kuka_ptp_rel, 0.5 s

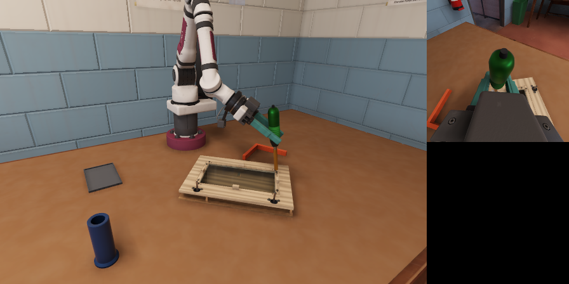R joints 9 24 134 -52 -52 47, 429 94 166, 62 56 -56, 59 -80 -14, 31. Camera 873 -397 426, -78 48 -40, 52 86 2

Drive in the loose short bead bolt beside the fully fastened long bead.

PTP_REL {A1 -0.34, A2 1.66, A3 -0.18, A4 1.88, A5 -0.61, A6 -1.78}
GRIP(0.0)
